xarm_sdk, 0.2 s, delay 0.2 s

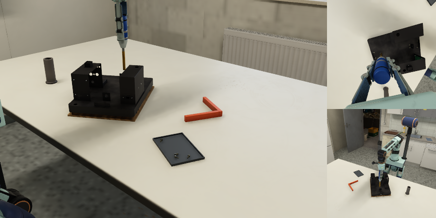R 615 26 230, 0 0 -100, -84 -55 0, 36. Base. Camera -203 -953 514, 66 62 -42, 69 -73 0
arm.set_servo_cartesian([614.8, 26.2, 230.3, -179.9, -0.1, -56.8])
arm.set_gripper_position(220)
base.move(0.0, 0.0, 0.0)

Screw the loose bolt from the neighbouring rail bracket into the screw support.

arm.set_servo_cartesian([648.0, 30.2, 224.1, -180.0, -0.1, -56.7])
arm.set_gripper_position(6)
base.move(0.0, -0.2, 0.0)
